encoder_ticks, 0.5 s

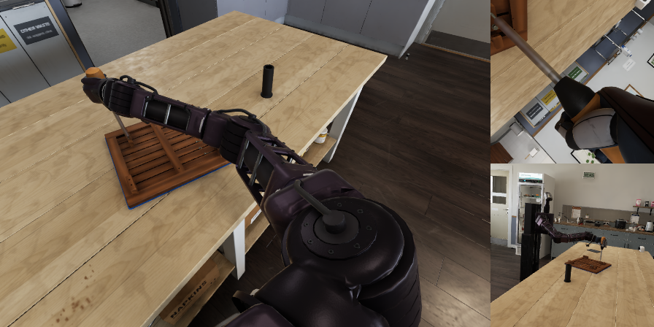R joints 60 34 -49 71 8 -37 -44, 747 -272 953, 76 -64 -12, 61 76 -21, 0, tips 31 50 88, 17 31 69, 5 25 65, -7 21 62, -18 22 63. Torso joints 583. Base. Head -51 50. Camera 101 -62 1300, 41 -50 -77, -77 -63 0
2726,2436,1486,2858,2142,1630,1542,0,31,50,88,17,31,69,5,25,65,-7,21,62,-18,22,63,583,0,0,2048,1471,2617

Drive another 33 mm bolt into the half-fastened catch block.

2721,2433,1487,2851,2140,1636,1544,0,28,60,82,17,36,43,4,39,47,-9,34,43,-19,32,37,584,0,0,2048,1471,2617
